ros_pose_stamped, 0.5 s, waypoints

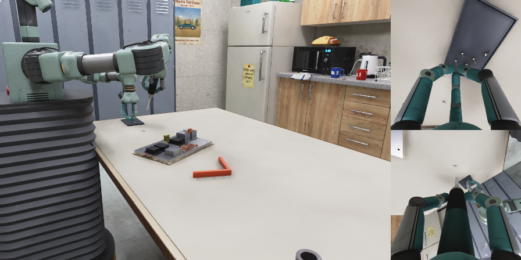R 490 -72 242, 5 60 -80, -41 74 53, 26, tips 0 -22 145, 22 13 146, -12 10 145. L 472 223 38, -1 0 -100, 66 75 0, 8, tips 0 12 147, 11 -6 146, -10 -6 147. Base. Camera -10 -1335 421, 48 83 -27, 87 -50 1
right_pose: {position: {x: 0.4903, y: -0.0715, z: 0.2425}, orientation: {x: -0.190, y: 0.930, z: 0.302, w: 0.089}}
right_gripper: {position: 0.0261}
right_thumb: {thumb_x: 0.0000, thumb_y: -0.0221, thumb_z: 0.1450}
right_index: {index_x: 0.0220, index_y: 0.0127, index_z: 0.1457}
right_middle: {middle_x: -0.0125, middle_y: 0.0095, middle_z: 0.1447}
left_pose: {position: {x: 0.4717, y: 0.2234, z: 0.0383}, orientation: {x: -0.351, y: -0.936, z: 0.001, w: 0.002}}
left_gripper: {position: 0.0077}
left_thumb: {thumb_x: 0.0000, thumb_y: 0.0121, thumb_z: 0.1470}
left_index: {index_x: 0.0105, index_y: -0.0059, index_z: 0.1464}
left_middle: {middle_x: -0.0099, middle_y: -0.0057, middle_z: 0.1469}
base: {forward: 0.0000, left: 0.0000, turn_left: 0.000}

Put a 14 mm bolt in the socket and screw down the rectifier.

right_pose: {position: {x: 0.4901, y: -0.0719, z: 0.2434}, orientation: {x: -0.190, y: 0.930, z: 0.302, w: 0.089}}
right_gripper: {position: 0.0109}
right_thumb: {thumb_x: 0.0010, thumb_y: 0.0066, thumb_z: 0.1282}
right_index: {index_x: -0.0149, index_y: -0.0095, index_z: 0.1177}
right_middle: {middle_x: 0.0186, middle_y: -0.0096, middle_z: 0.1187}
left_pose: {position: {x: 0.4719, y: 0.2233, z: 0.0162}, orientation: {x: -0.351, y: -0.936, z: 0.000, w: -0.001}}
left_gripper: {position: 0.0082}
left_thumb: {thumb_x: 0.0000, thumb_y: 0.0123, thumb_z: 0.1471}
left_index: {index_x: 0.0104, index_y: -0.0059, index_z: 0.1470}
left_middle: {middle_x: -0.0102, middle_y: -0.0060, middle_z: 0.1470}
base: {forward: 0.0000, left: 0.0002, turn_left: 0.000}
